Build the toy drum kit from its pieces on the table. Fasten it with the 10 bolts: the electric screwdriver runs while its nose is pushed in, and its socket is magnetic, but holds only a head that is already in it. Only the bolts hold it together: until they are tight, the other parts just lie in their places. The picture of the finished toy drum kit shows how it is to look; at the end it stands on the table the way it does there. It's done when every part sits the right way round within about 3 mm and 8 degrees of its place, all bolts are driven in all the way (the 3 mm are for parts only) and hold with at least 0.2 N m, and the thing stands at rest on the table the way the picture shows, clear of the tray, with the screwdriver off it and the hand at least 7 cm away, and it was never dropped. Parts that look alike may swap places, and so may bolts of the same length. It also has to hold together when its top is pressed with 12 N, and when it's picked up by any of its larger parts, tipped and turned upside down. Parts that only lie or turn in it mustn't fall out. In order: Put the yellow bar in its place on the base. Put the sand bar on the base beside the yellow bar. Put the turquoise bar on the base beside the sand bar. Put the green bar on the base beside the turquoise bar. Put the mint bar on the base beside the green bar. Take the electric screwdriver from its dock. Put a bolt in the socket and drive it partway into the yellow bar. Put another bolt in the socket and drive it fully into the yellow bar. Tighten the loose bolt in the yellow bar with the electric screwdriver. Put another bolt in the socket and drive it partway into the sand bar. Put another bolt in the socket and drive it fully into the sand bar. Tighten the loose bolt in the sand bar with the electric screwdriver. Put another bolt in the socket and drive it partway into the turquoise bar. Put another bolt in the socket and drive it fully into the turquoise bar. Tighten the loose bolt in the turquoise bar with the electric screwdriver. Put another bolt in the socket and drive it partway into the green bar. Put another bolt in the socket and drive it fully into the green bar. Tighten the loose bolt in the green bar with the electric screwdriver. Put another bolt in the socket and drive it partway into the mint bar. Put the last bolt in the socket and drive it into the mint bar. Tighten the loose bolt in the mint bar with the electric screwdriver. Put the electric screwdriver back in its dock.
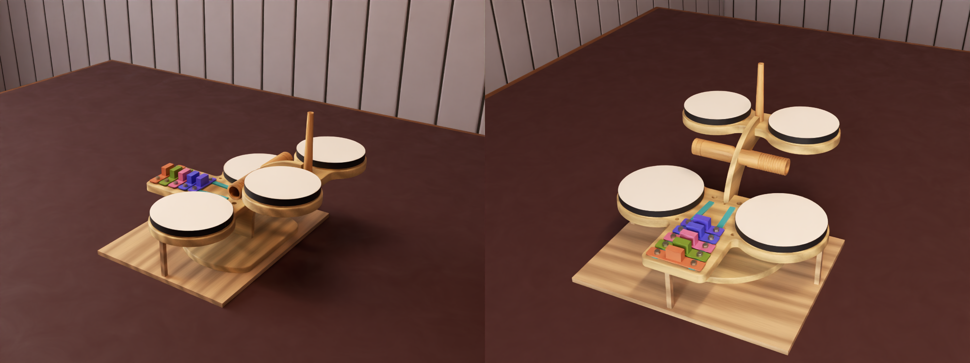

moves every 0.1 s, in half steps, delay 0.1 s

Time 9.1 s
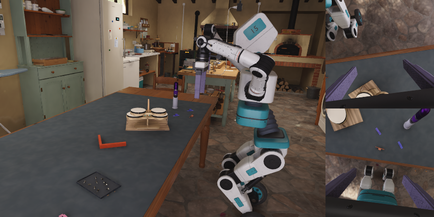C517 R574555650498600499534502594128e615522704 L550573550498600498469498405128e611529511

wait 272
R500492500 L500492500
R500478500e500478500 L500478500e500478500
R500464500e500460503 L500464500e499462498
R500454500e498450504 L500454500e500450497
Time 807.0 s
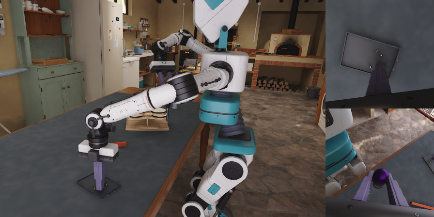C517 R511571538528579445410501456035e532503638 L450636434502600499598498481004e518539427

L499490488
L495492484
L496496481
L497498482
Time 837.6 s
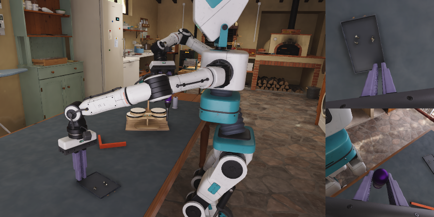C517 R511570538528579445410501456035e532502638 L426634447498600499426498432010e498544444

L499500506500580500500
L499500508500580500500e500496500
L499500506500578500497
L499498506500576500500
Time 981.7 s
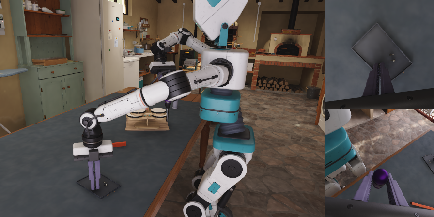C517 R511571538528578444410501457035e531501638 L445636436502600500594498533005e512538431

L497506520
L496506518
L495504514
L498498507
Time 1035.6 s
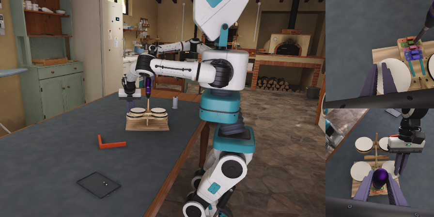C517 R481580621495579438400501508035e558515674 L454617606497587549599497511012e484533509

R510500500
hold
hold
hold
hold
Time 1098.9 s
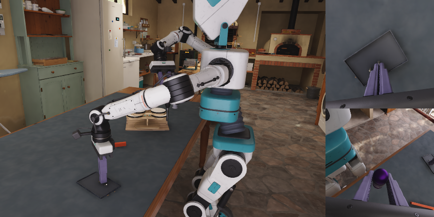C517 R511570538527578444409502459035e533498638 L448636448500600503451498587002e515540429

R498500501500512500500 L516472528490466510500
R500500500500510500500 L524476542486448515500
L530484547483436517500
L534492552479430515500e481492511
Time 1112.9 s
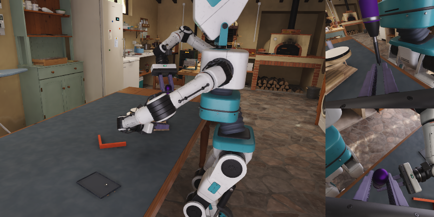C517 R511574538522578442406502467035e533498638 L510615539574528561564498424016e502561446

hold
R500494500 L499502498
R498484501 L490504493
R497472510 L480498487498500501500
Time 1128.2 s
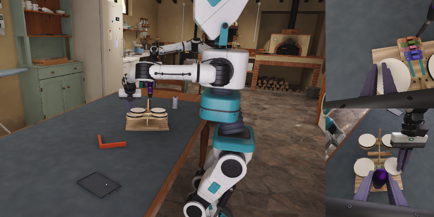C517 R482581627496578438400501508035e559515674 L454617606497587549599497511013e483539506

R500506500
R500506500
R500504500
hold
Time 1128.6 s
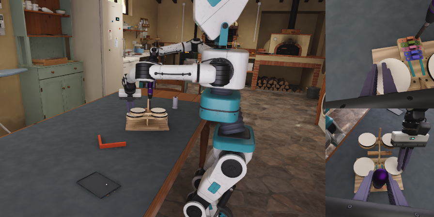C517 R482583627496578438400501508035e559515674 L454617606497587549599497511013e483539506

hold
hold
hold
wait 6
R500500500
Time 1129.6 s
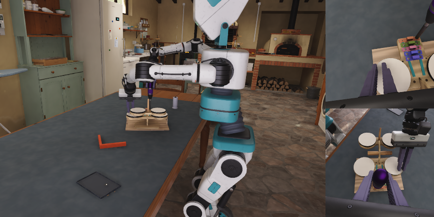C517 R482583627496578438400501508035e559515674 L454617606497587549599497511013e483539506

R501500502
R501500504
R498500504
R496500501
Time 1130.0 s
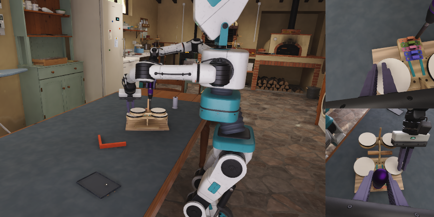C517 R483583627496578438400501508035e559515675 L454617606497587549599497511013e483539506

hold
R499500498
R502502499
hold
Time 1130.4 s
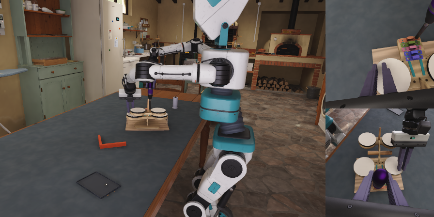C517 R482583627496578438400501508035e559515674 L454617606497587549599497511013e483539506

R501500502
R500500503
hold
R498502501
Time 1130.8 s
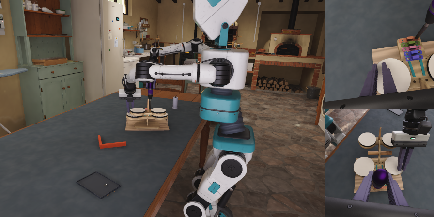C517 R483583627496578438400501508035e559516675 L454617606497587549599497511013e483539506

hold
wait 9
R498506501
R498510501
R500512500
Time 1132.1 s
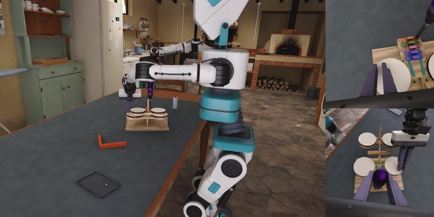C517 R482583627496578438400501508035e559516675 L454617606497587549599497511013e483539506

R500514500
R498514501
hold
hold
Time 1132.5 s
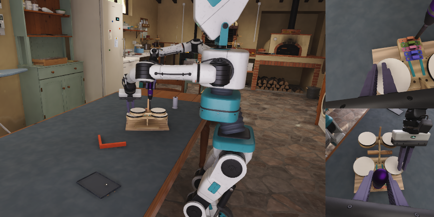C517 R482584627496578437400501508035e559516675 L454617606497587549599497511013e483540506

hold
hold
hold
R500512500
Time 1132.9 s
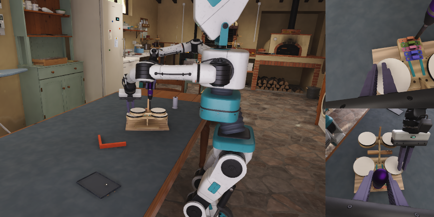C517 R482584627496578438400501508035e559516674 L454617606497587549599497511013e483540506

hold
hold
hold
R498506501
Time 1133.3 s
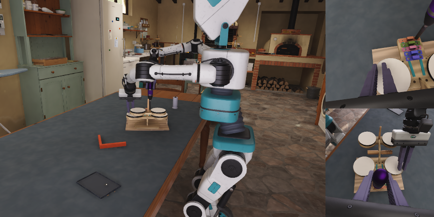C517 R482585627496578438400501508035e559516675 L454617606497587549599497511013e483540506

R498500501
R500494500
R500486500
R500478500
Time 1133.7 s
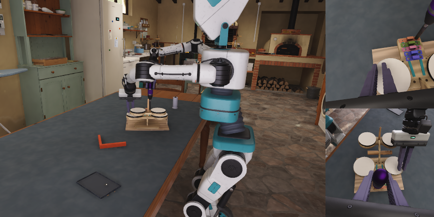C517 R483584627496578438400501508035e559516675 L454617606497587549599497511013e483539506

R498470501 L500510497
R497482500
hold
R500498500
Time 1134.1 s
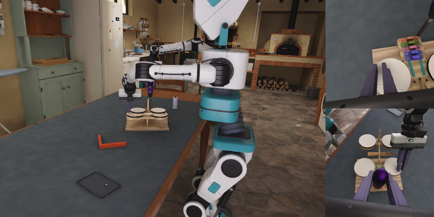C517 R482580627496578438400501508035e560514674 L454617606497587549599497511013e483539506

hold
hold
hold
hold
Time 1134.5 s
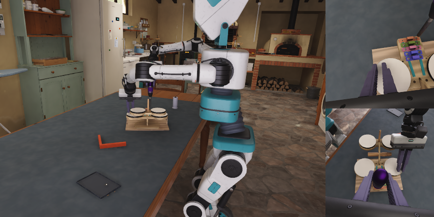C517 R483580627496578438400501508035e560514674 L454617606497587549599497511013e483539506

hold
hold
hold
hold
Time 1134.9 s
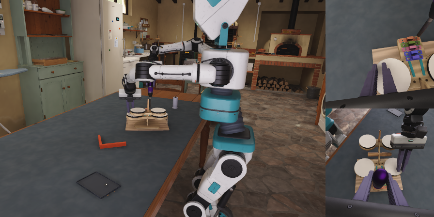C517 R483580627496578438400501508035e560514674 L454617607497587549599497511013e483539506

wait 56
R500492500 L500502497
R499480498 L500490497
R504468485500498500500 L499470486497504500500
R513458463500494500500 L501450467497508500500
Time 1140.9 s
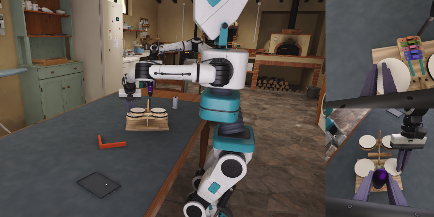C517 R482578627496578438400502508035e560514674 L454617606497587549599497511013e483539506

R522452439500490500500 L500442443496514501500
R525446422500486500500 L500440423493522500500
R527448413500484500500e490464480 L499440411492526499500
R532454409500484500500 L500444406492526499500
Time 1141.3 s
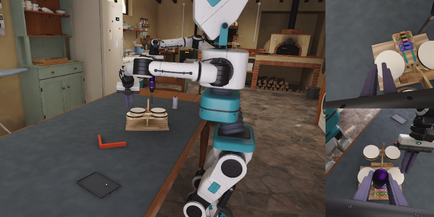C517 R487567612502578438400501499035e559506671 L454603592502589545600498498013e482531492

R533464406500484500500 L502452402490528500500
R533470403497484500500 L502460399490528500500
R534478401497482500500 L503466396490528500500
R531484400500482500500 L502472392488530501500e514482442
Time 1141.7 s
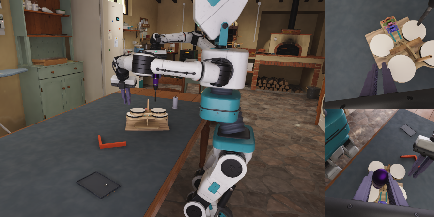C517 R494560591509578438401501487035e555501665 L454593571510592538598498479013e484528477

R531490400500484500500e466474458 L501478390490532503500
R532492399498484501500 L498484387490532503500
R534500401498484501500 L498492387490530503500
R533508403499482498500 L498500387490530503500
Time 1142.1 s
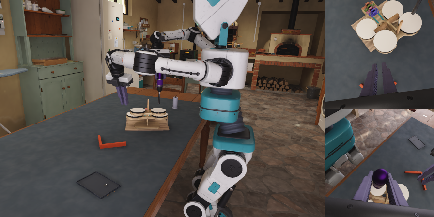C517 R501558569517579441403501474035e547496656 L453589547515595529590498457013e488526464

R531516405499484498500 L496506386491532504500
R530526406500484500500 L497510388491532504500e524498452
R529534411498484501500 L497512388489530506500
R525536422498486501500 L495512389490530507500
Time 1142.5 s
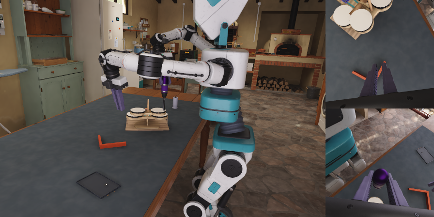C517 R507562551524579443407502463035e539496646 L452590525517596520580498440013e492526455

R517532445500492500500 L496516391492530506500
R508528474500496500500 L496522394492530506500
R502518493 L496526394493528508500
L494530395493528508500e535508457
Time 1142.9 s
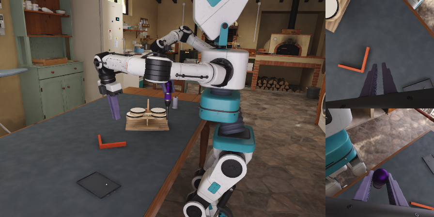C517 R511569538528579445410502456035e532498637 L451593501515598511564498423013e498528445

L496536396493528508500
L495544399493528508500
L495552402494528509500
L494554405494526509500
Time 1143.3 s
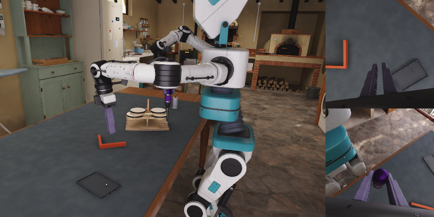C517 R511570538528578445410501456035e532498637 L450603476511599503544498410013e508532434

L494558408496524508500
L495562412496524508500
L495566416496524508500
L495570419499522508497
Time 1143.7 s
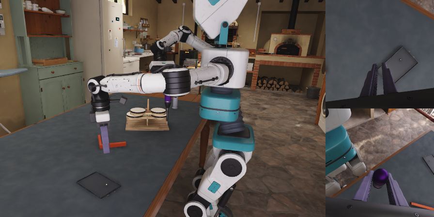C517 R511570538528578445410501456035e532498637 L449616456505600499527498404013e515536429

L495568426499520508500
L498562437498518507500
L499548458498512504500
L500536483
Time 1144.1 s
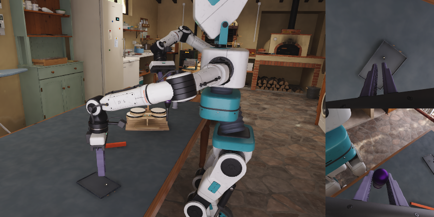C517 R511570538528579445410501456035e532498637 L448630441500600498513498401009e517539427

L500522497
hold
hold
hold
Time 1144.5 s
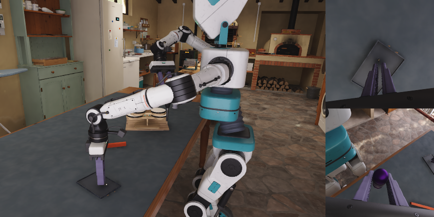C517 R511570538528578445410501456035e532498637 L448634440500600498512498401009e516540428

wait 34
L500502500
L503506500
L506508501501500502500
L506508501
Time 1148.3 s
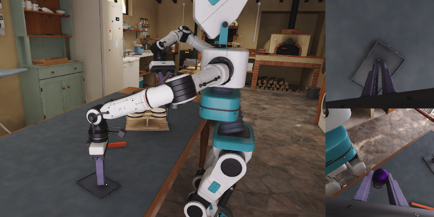C517 R511570538528578445410501456035e532498637 L448635440499600498512498401009e517540427

L502508499
L500510500
L500510500
L500506500
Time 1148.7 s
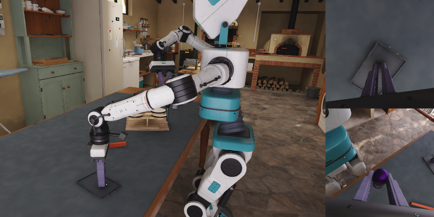C517 R511570538528578445410501456035e532498637 L448637440499600498512498401009e517540428

L500504500
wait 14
L500502500500500500503
L500502500500500500503
L500502500500502500497
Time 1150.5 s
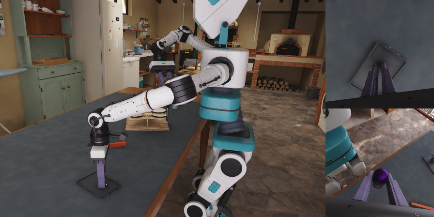C517 R511570538528578445410501456035e532498637 L448637440499600498512498401009e516541428

hold
L500502500
hold
L500502503500500500495
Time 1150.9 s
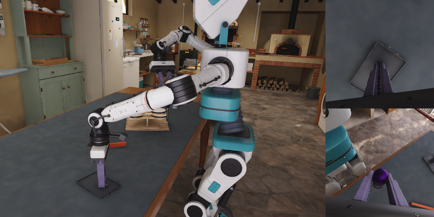C517 R511570538528578445410501456035e532498637 L448637440499600498511498401003e516541428

hold
hold
hold
hold
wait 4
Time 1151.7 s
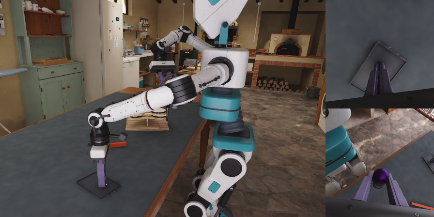C517 R511570538528578445410501456035e532498637 L448637440499600498511498401002e516541428

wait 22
L500500500
R500498500500490500500 L500490500
R501498502500478500500 L502478503
R504498502500470500500 L517472523501494492500
R504498502498464501500 L533472548502490479500
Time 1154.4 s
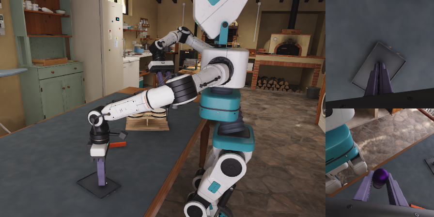C517 R511570538534579448415502447035e529501634 L449634441500600498512498401002e517540427

R504498502498462501500 L547476574505486469500
R502500503500462500500 L559484590507484462500
R504500505500466500500 L565488594509482461500
R502498503500472500500 L564488597510482460500e463504530
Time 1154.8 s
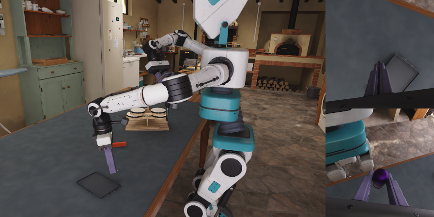C517 R512570539547579460434501425035e524506626 L460630458523597503522498403002e511541432

R501498502500484500500 L563486598511482462500
L560484598511482462500
L559484600514480462500
L559484600515480464500
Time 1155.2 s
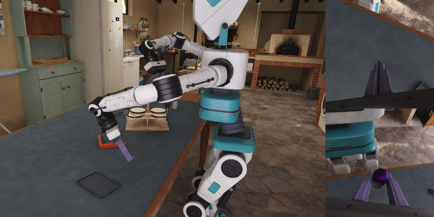C517 R512570539551579465442501419035e523507624 L472627476545588513533497406002e505542437

L559484600518482464500
L560482602518482464500e483520525
L556482603518482464500
L553482602519480466500
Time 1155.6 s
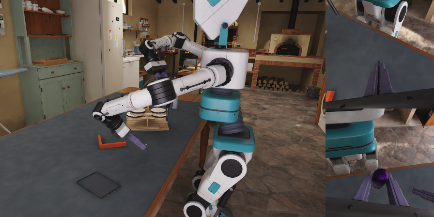C517 R512570539551579465442501419035e523506624 L486623501566568532547497412002e500548444

L552484601522480466500
L552482601523480468500e497532512
L553480598523482471500
L548478592523482473500
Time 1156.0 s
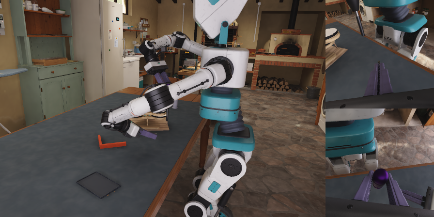C517 R512571539551579465442501419035e523507624 L498620523574543551558497418002e499555447

L541480572517486480500e512534503
L535484551509492488500
L528488534
L521490522
